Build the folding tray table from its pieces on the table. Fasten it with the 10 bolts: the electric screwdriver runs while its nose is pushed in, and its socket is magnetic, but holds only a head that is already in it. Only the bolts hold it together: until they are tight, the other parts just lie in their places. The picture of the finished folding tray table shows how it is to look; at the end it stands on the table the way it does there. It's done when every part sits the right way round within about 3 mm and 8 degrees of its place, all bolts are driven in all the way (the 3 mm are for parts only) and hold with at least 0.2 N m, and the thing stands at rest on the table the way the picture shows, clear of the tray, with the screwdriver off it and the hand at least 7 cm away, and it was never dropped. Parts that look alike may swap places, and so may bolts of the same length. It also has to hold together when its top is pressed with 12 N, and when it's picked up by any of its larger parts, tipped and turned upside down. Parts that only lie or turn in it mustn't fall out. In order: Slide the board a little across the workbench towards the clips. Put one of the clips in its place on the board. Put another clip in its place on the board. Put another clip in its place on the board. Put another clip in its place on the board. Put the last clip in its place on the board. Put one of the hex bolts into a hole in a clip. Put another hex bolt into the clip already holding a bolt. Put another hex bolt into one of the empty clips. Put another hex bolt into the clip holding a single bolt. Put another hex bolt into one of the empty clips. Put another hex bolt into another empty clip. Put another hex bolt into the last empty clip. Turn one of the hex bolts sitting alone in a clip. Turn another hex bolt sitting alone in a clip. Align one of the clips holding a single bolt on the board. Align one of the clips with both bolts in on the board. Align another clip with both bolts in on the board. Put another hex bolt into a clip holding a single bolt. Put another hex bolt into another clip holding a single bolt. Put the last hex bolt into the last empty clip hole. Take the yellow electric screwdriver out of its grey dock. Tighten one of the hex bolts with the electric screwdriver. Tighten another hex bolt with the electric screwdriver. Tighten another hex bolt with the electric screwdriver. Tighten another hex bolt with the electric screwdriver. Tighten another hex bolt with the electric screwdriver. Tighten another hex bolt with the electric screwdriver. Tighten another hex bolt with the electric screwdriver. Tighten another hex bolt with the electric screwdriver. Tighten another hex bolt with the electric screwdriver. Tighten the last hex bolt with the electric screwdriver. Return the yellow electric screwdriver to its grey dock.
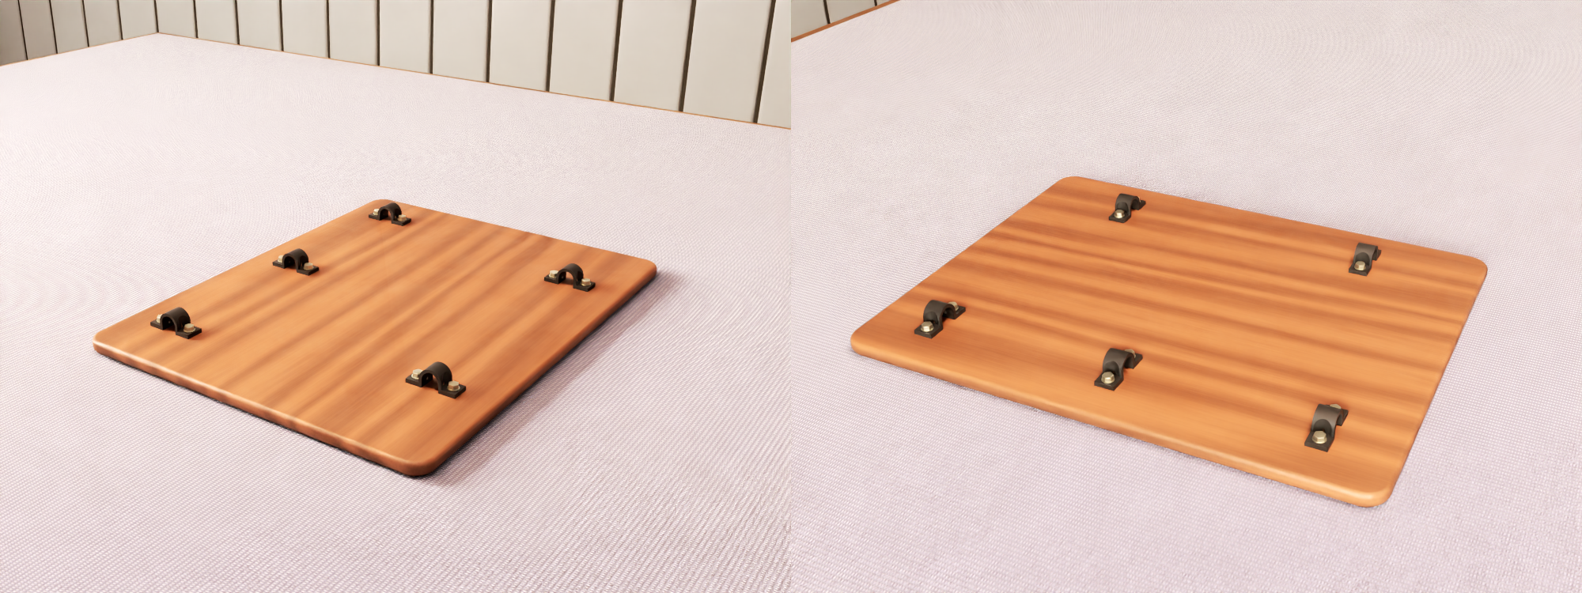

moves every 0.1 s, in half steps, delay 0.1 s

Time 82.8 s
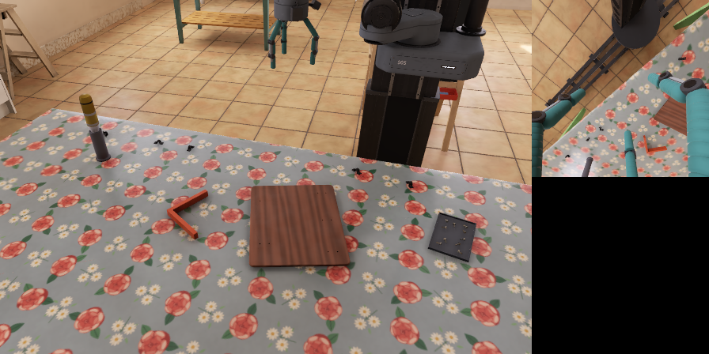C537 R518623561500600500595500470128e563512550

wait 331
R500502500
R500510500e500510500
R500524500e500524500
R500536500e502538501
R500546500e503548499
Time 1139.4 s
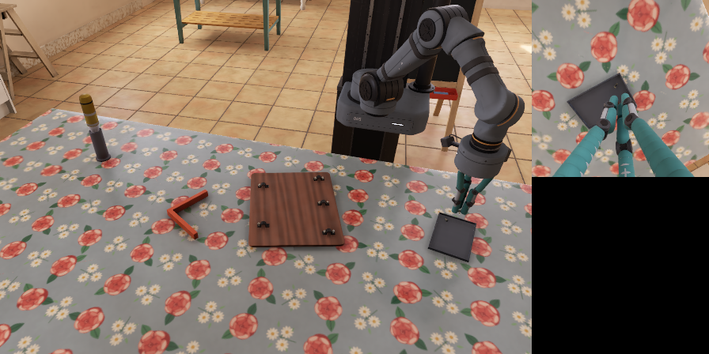C537 R625678450502600505525494597010e603577494

R500498500
hold
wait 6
B500498500
B500488500
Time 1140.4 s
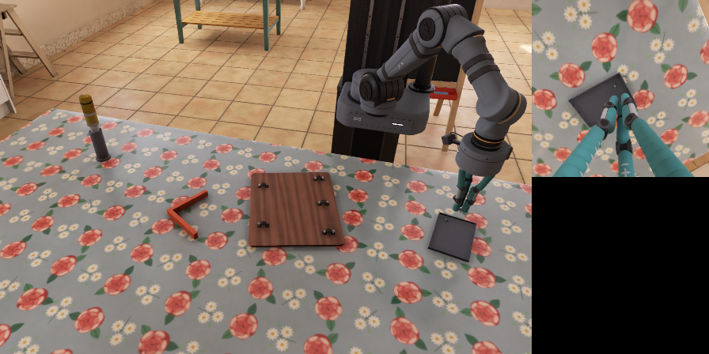C537 R625677450502600506525494597010e603577494

B500473500
B500459500
B500449500
B500443500
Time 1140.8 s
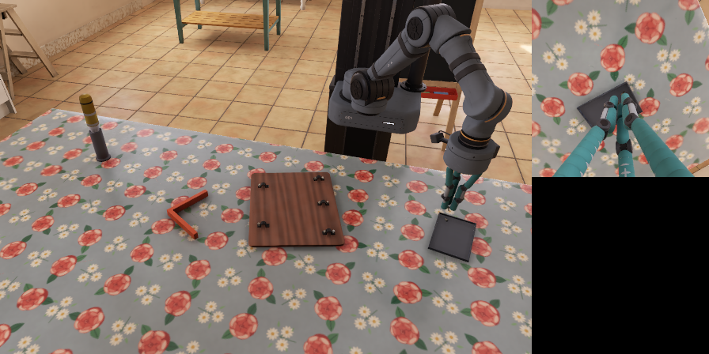C537 R610677454501600506525494597009e588577498

B500442500
B500446500
B500455500
B500467500
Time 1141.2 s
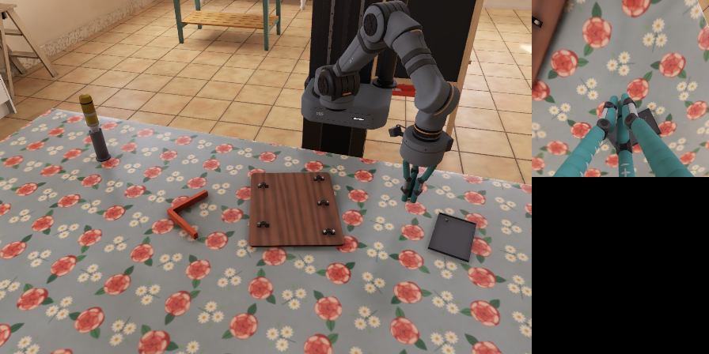C537 R589677461502600506525494597009e566577506

R504502499 B500482500
hold
hold
hold
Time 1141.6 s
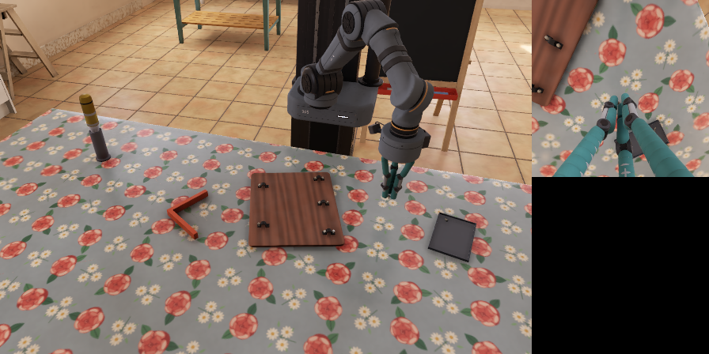C537 R583677463502600506525494597010e561577507

hold
hold
hold
hold
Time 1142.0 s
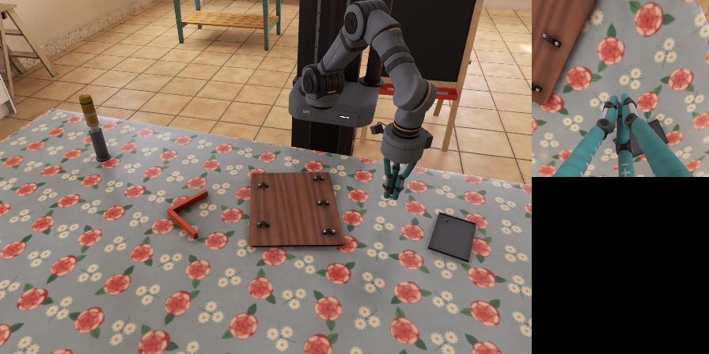C537 R583677463502600506525494597010e562577507

hold
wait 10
R495500503501496504500
R490500505503488509500
R480502510507478517500
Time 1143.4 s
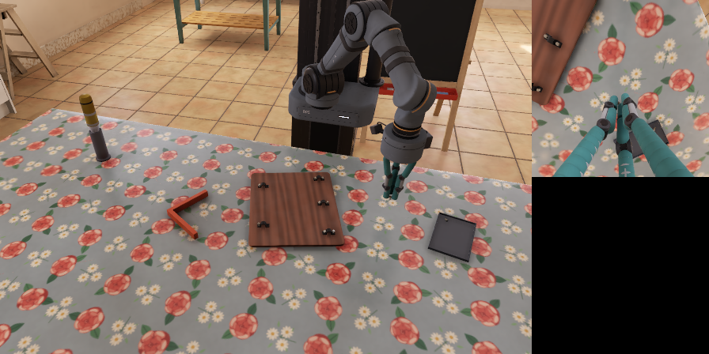C537 R582677464498600507521494598010e562577507

R470504514511468524500
R460504519516458530500
R453504523520452536500
R451504522526450538500
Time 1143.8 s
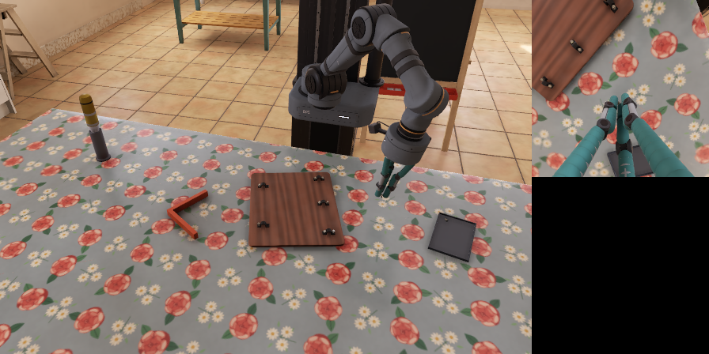C537 R575678467478597513498487599010e569580504

R454502521530450537500
R454502521535452536500
R451502522537456535500
R448504526542458534500
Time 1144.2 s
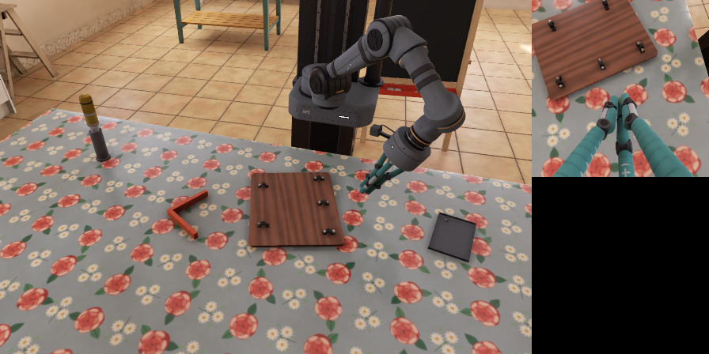C537 R565678471449583520471461587010e579588499

R450508526545460535500
R450508526548462534500
R450508526551466531500
R448508526554470529500
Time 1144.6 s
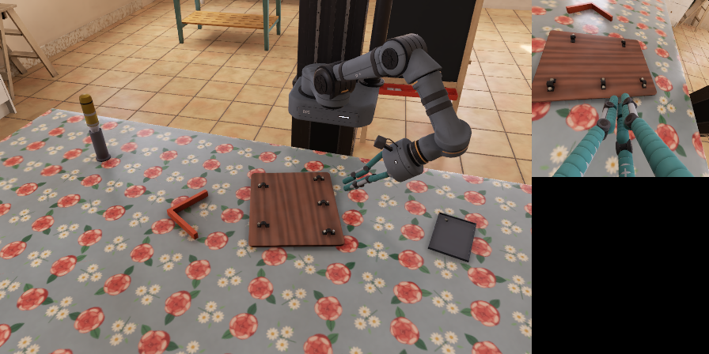C537 R554679476424560526463428558010e587599494

R447508523554474529500
R454508519550480526500
R464510516543486522500
R473514512533490517500
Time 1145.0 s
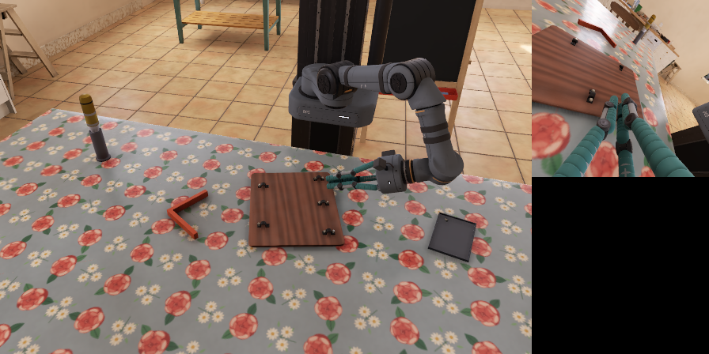C537 R544681481410532529473406520010e592613489

R482518509522494511500
R490520505511496506500
R493522502
R497516501500500500500
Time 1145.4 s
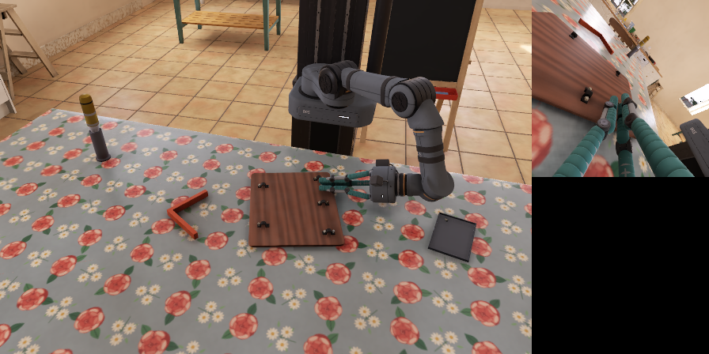C537 R540686482406520529480402505010e593621488

hold
hold
hold
hold
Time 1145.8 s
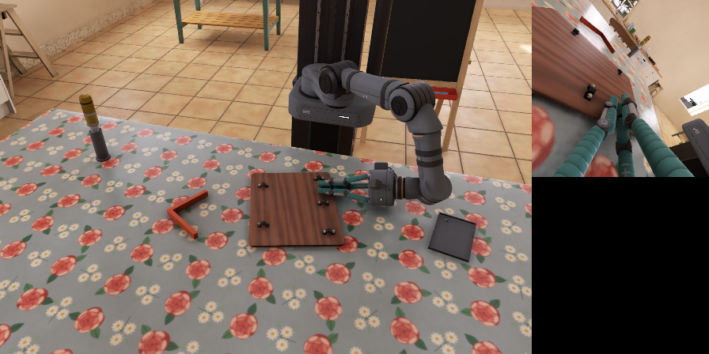C537 R540687482407521529480402505010e593622488

hold
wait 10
R500502500
R500504500
hold
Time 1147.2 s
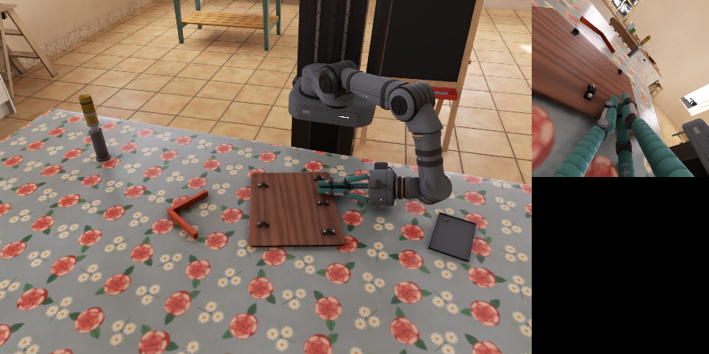C537 R540687482407521529480402505010e593622488

hold
hold
hold
hold
hold
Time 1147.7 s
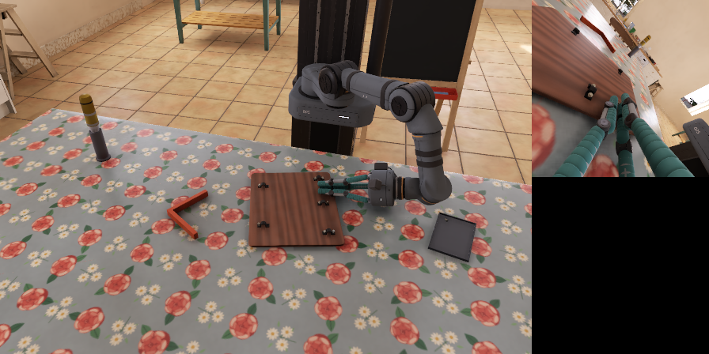C537 R540687482407521529480402505010e593622488

hold
hold
hold
hold
hold
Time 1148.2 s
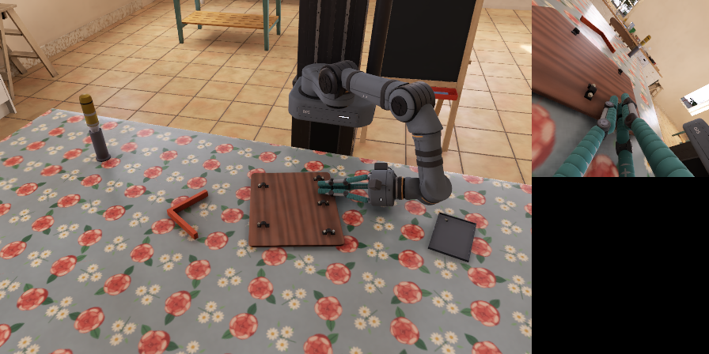C537 R540687482407521529480402505010e593622488

R500502500
hold
hold
hold
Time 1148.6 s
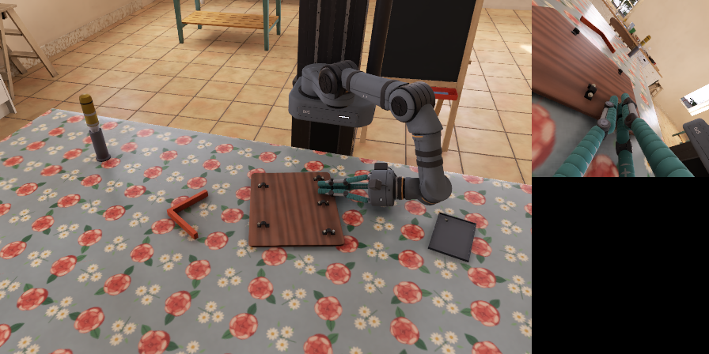C537 R540687482407520529480402506010e593622488

hold
hold
hold
hold
hold
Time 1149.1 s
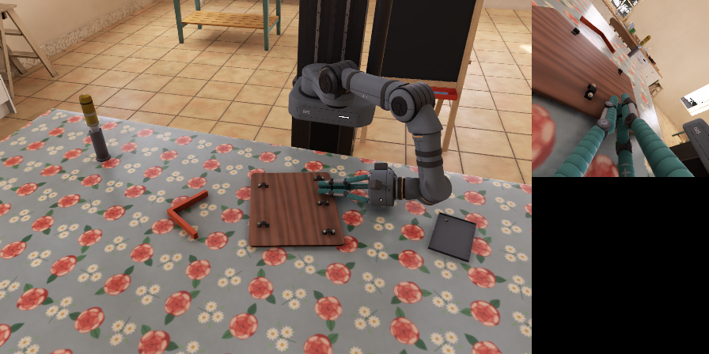C537 R540687482407520529480402505010e593622488

hold
hold
R500502500500500500505
hold
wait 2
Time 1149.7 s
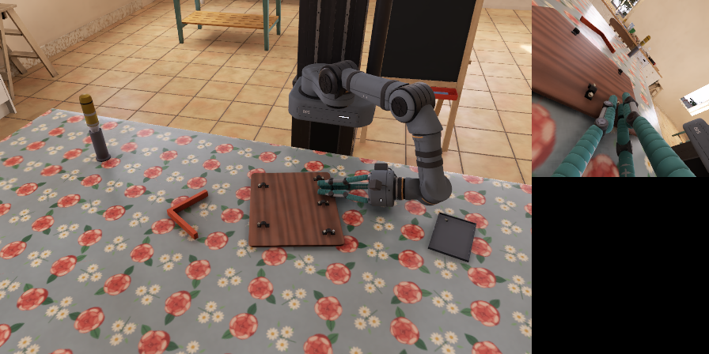C537 R540687482407520529481402505014e593622488

hold
hold
hold
hold
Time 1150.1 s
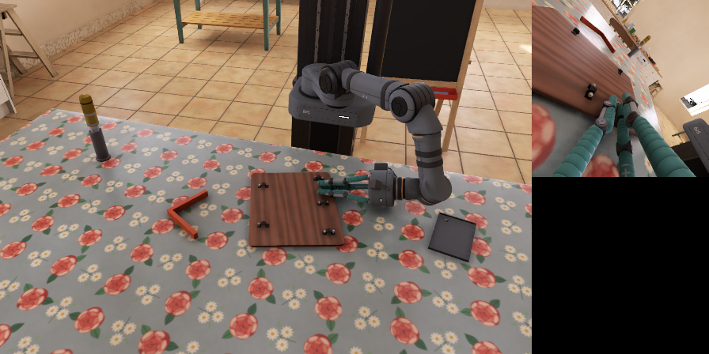C537 R540687482407520529481402505014e593622488

hold
hold
hold
hold
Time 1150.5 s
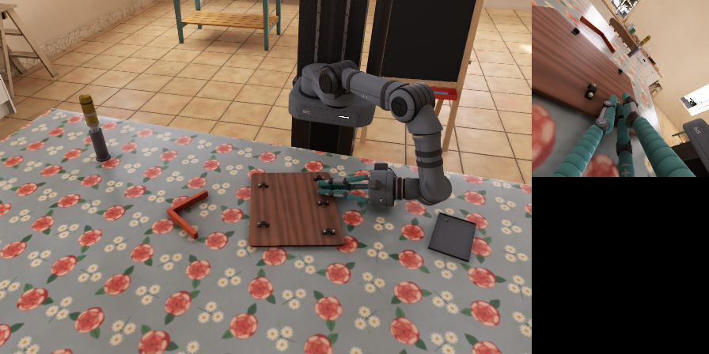C537 R540687482407520529481402505014e593622488

hold
hold
hold
R501500498
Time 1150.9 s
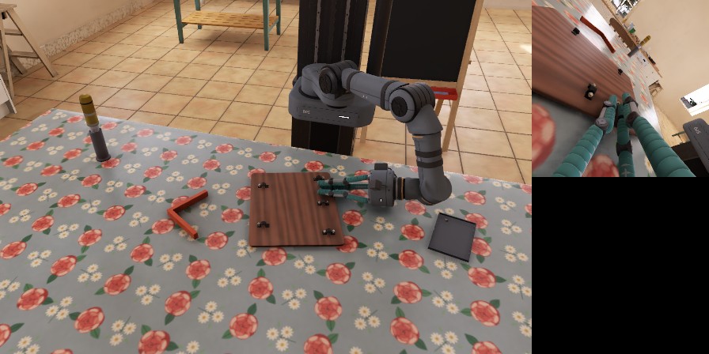C537 R540687482407520529481402505014e593622488

R504490499
R509478499499500497500
R511466499490502491500
R509460499480504483503
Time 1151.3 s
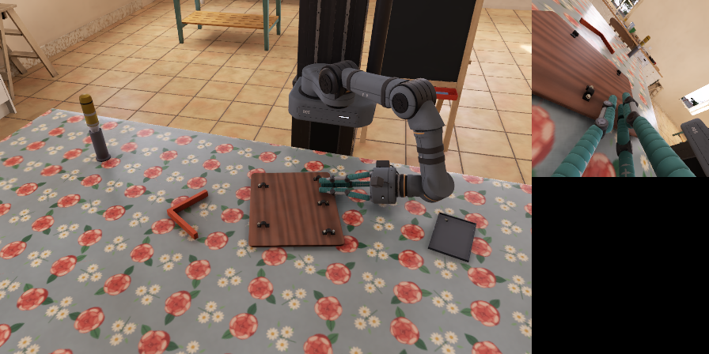C537 R542682482408526529476404510015e593617489

R505472497470506474500
R504488499467508466500
R502498501462514461500
R500500500457518457500
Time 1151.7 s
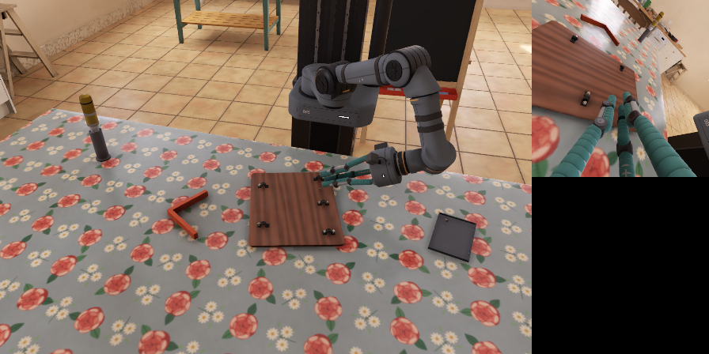C537 R543679482418552525457416533018e584595495

R497502503456522453500
R497504503459524451500
R495504503463526451500
R496504501465528451500
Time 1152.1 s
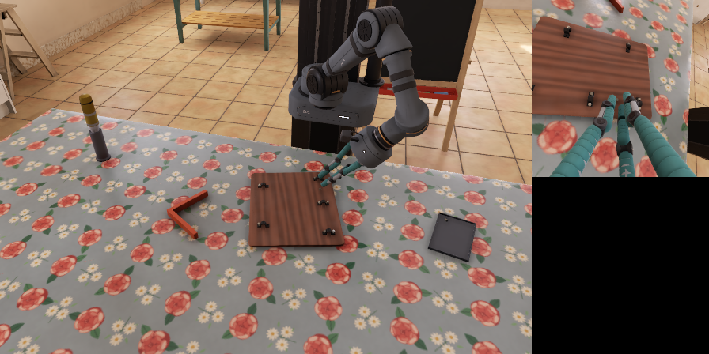C537 R542680483446583515441449563018e564576508

R496504501468528450500
R496506501473528452500
R496504499480524458500
R496504499484520465500
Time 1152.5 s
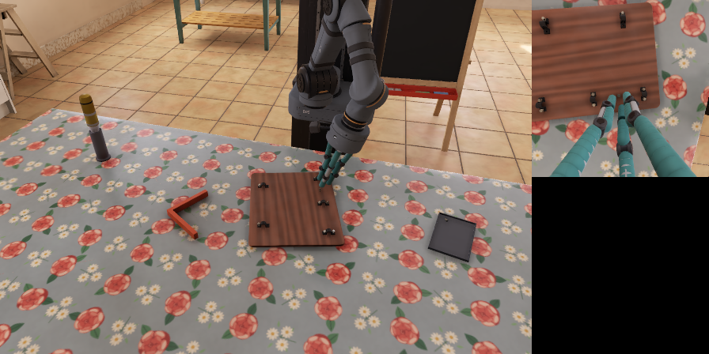C537 R541681483482598503445488583018e545568520

R498504499489514474500
R498504499495508484500
R498502499498504493500
hold
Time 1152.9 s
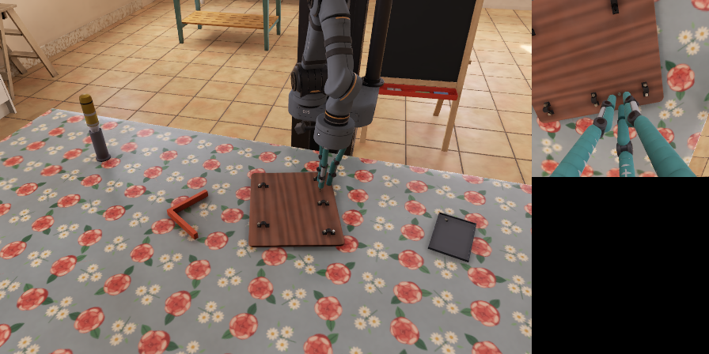C537 R540682483492600499449497586018e539566524

hold
hold
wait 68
R500508500
R501522498503500499500
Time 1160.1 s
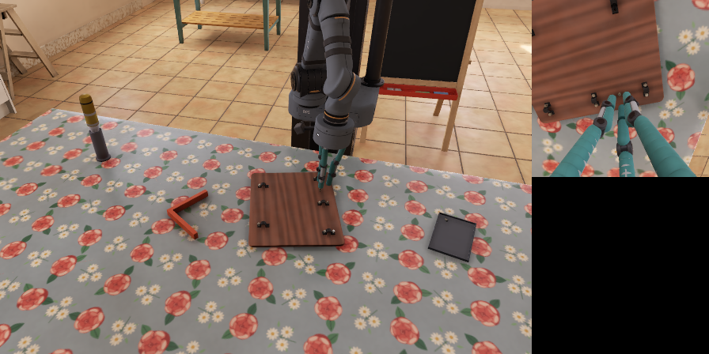C537 R540682483492600500449496586018e539566524

R501532498e498516479
R501524498
hold
hold
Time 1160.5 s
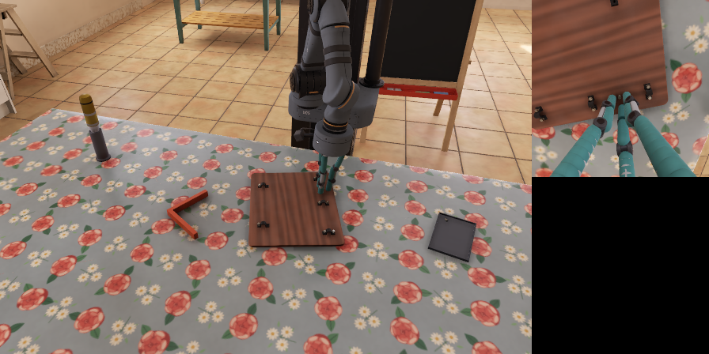C537 R541687483493600501449495586018e539569520

hold
hold
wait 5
R500500500500500500490
hold
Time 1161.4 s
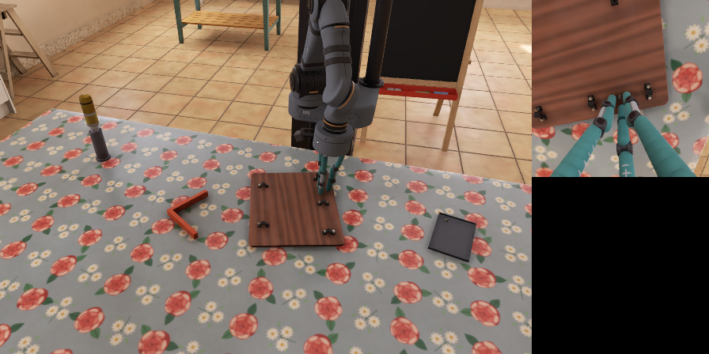C537 R541687483493600501449496586011e539569520

hold
hold
hold
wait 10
R500496500
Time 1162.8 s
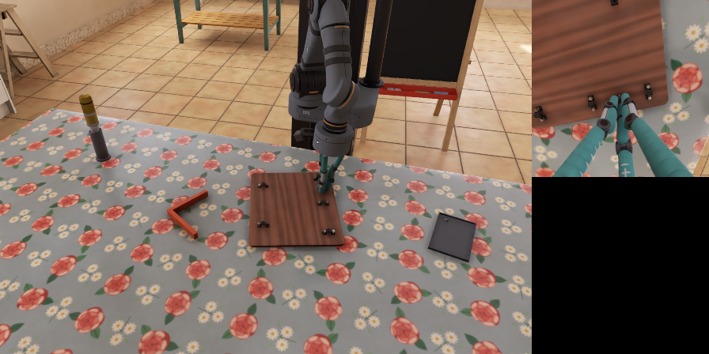C537 R541687483493600501449496586009e539569520

R498486499
R498472499
R500460500
R502462501
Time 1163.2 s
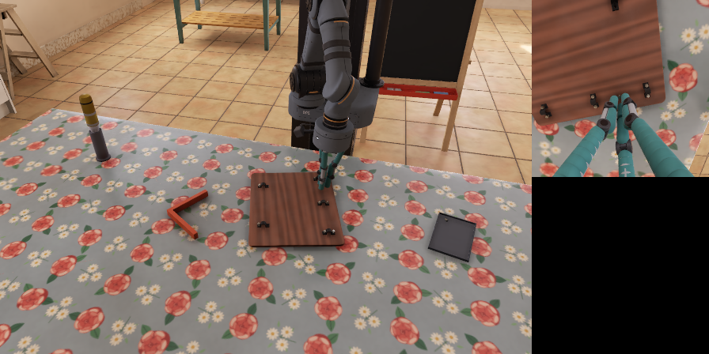C537 R540681483493600500449496586009e538567524

R502472501
R501484498
R500494500
hold
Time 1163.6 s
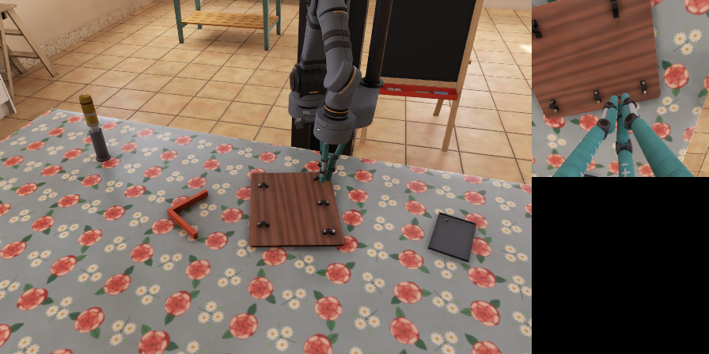C537 R541677483493600501449496586009e538566527

R500500500
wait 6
B500497500
B500485500
B500470500
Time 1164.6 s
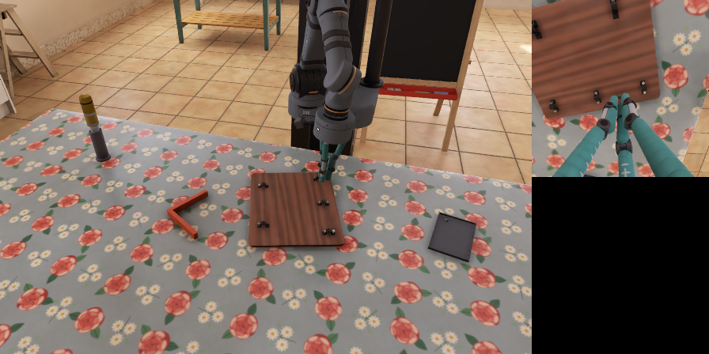C537 R538677484492600501449495586009e536566528

B500461500
B500463500
B500475500
hold
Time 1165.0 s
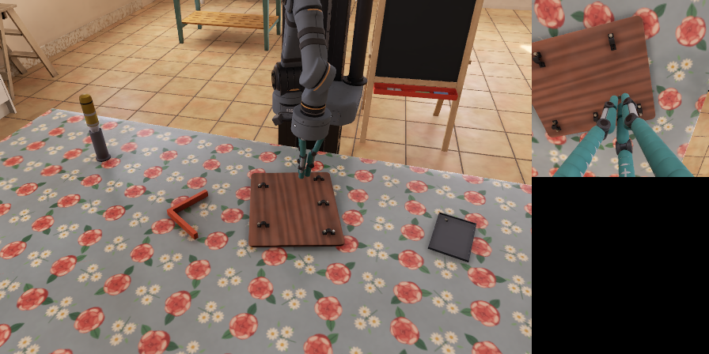C537 R523677488493600501449496586009e521566532

hold
hold
hold
hold
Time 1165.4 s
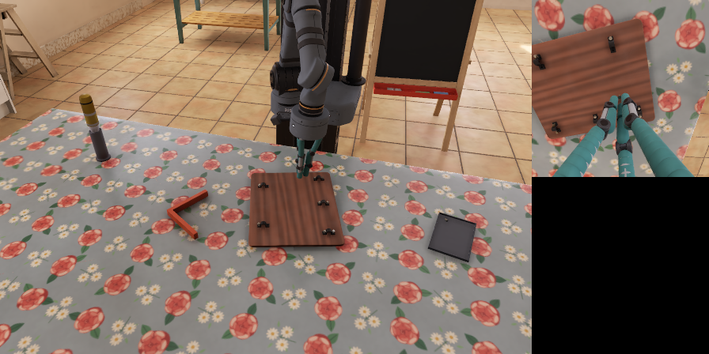C537 R525677488493600501449496586009e522566532

hold
hold
hold
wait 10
R495502490
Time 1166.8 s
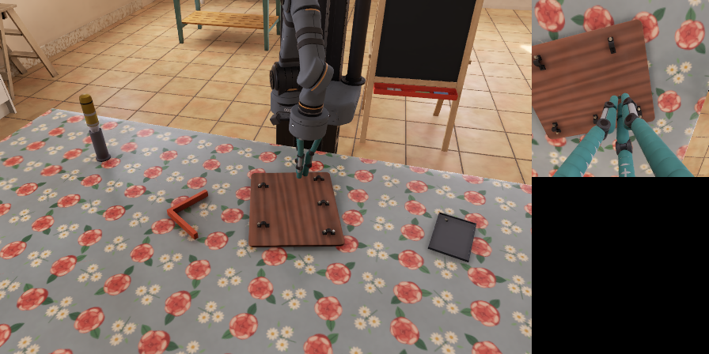C537 R525677488493600501449496586009e522566532

R488504477
R475506454
R462506429
R454508412
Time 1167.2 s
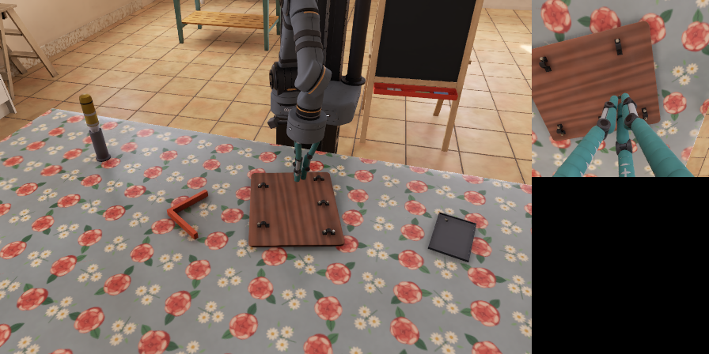C537 R521678481493600501449495586009e520569524

R450508405
R448510406497500501500
R445512409496500501500
R450512419
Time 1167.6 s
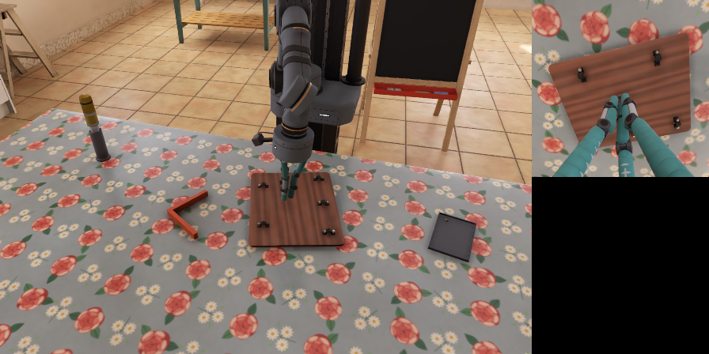C537 R509680459493600501449495586009e515579509

R458508432
R473506452
R487504469
R495502484
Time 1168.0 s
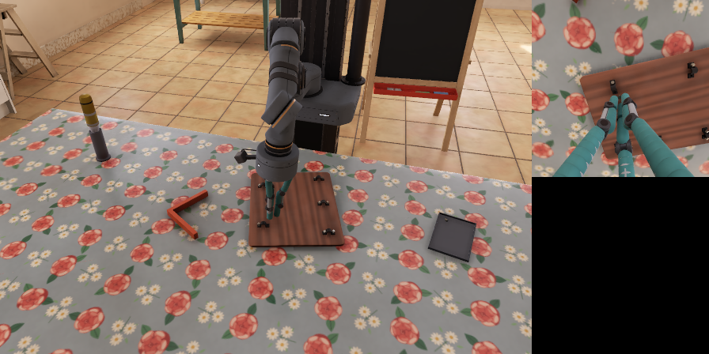C537 R502682448493600501449496586009e512587502

hold
R500498500497500501500
R500498500
hold
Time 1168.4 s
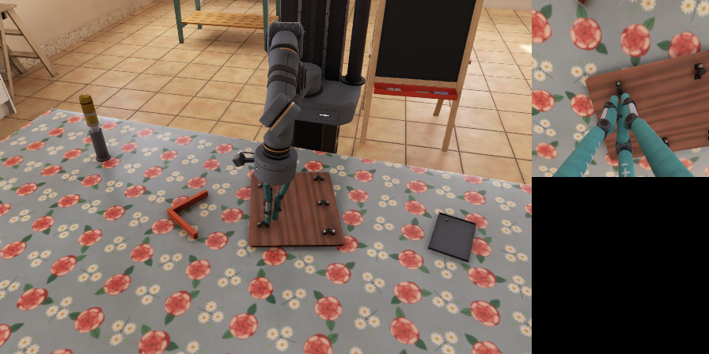C537 R502682447492600500450496586009e512587502

hold
hold
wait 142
R502508501
R501518503
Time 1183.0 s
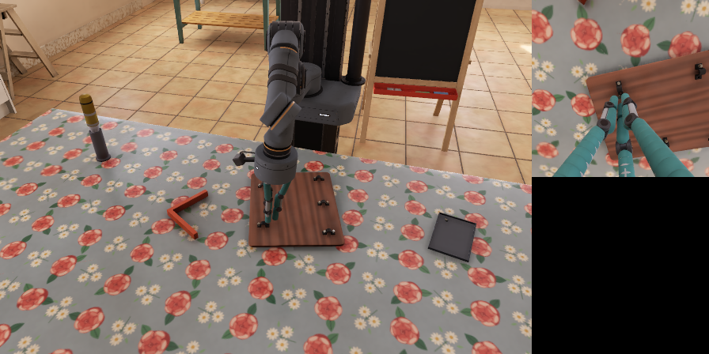C537 R502683447492600500449496586009e512587502

R501524503
R502516501
R502506501
hold
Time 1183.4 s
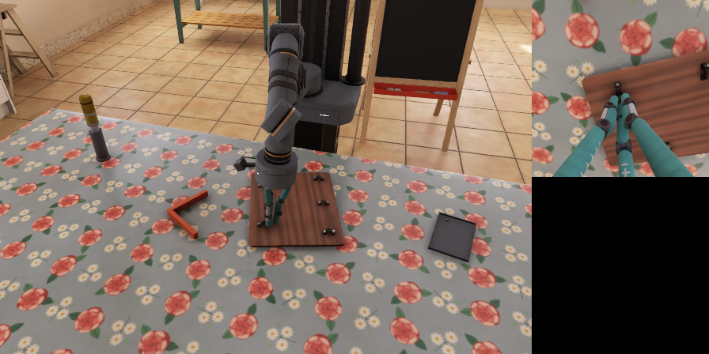C537 R502686447492600500449496586009e512588501

hold
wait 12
R500504500
R500508500
R500510500e500512500
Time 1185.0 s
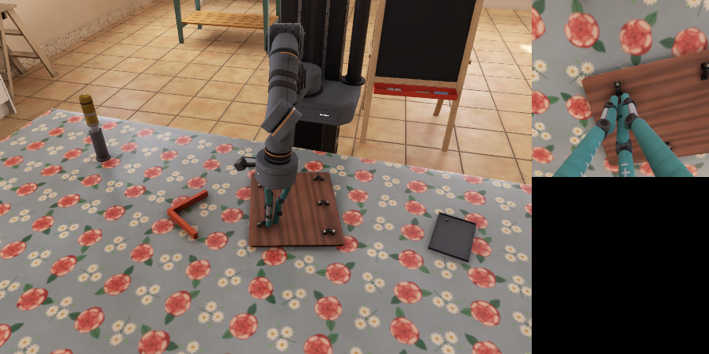C537 R502686447492600500449496586009e512588501

hold
hold
hold
hold
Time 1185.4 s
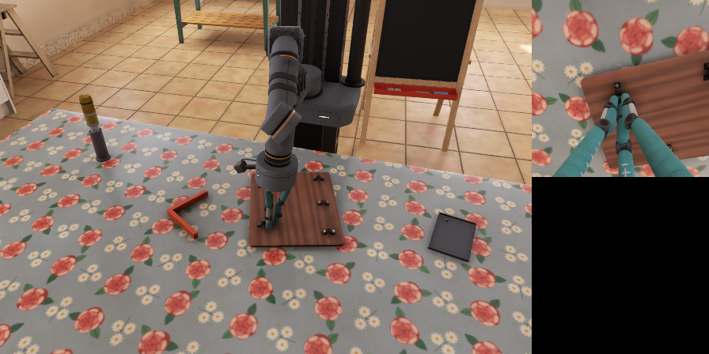C537 R502687447492600500449496586009e512589501

hold
hold
hold
hold
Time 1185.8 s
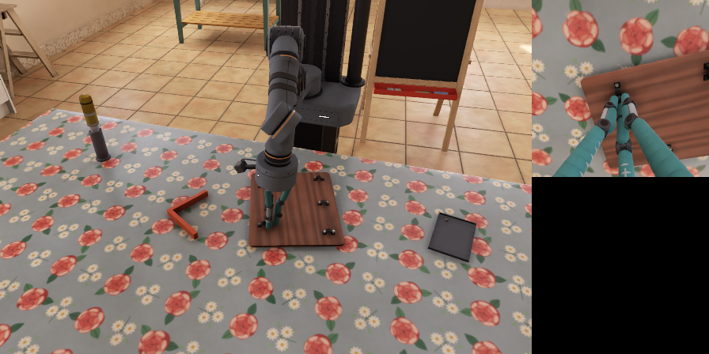C537 R502687447492600500449496586009e512589501

hold
hold
R500500500500500500509
hold
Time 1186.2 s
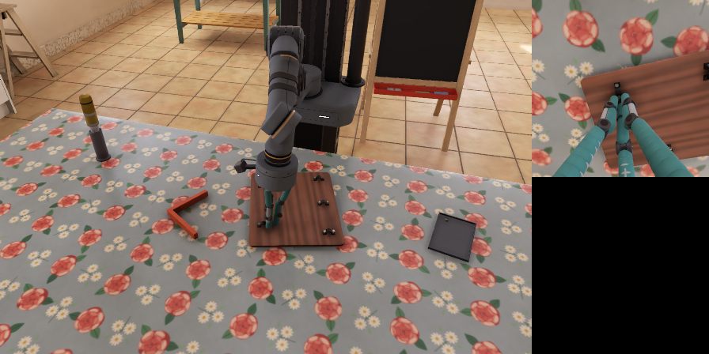C537 R502687447492600500449496586010e512589501

hold
hold
hold
hold
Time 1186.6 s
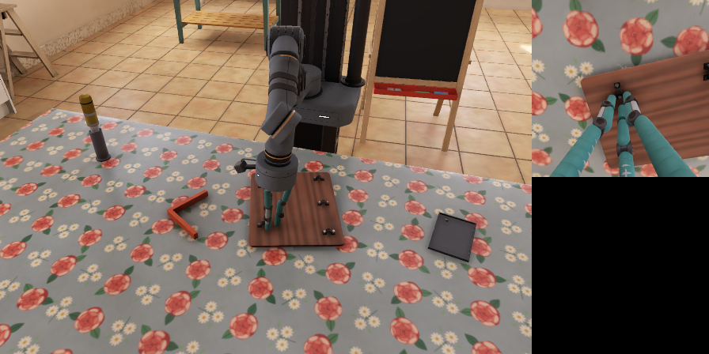C537 R502687447492600500449496586018e512589501

hold
hold
hold
hold
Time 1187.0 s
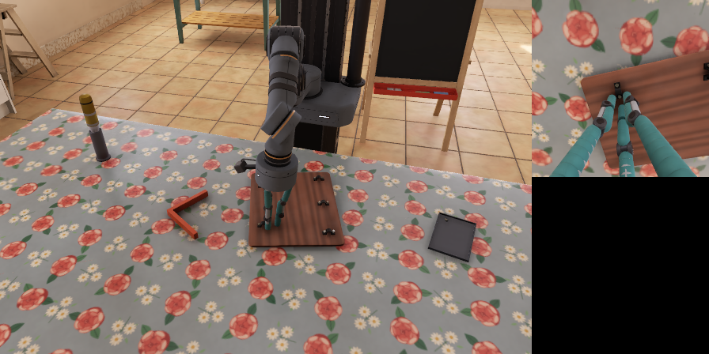C537 R502687447492600500449496586018e512589501

hold
hold
hold
hold
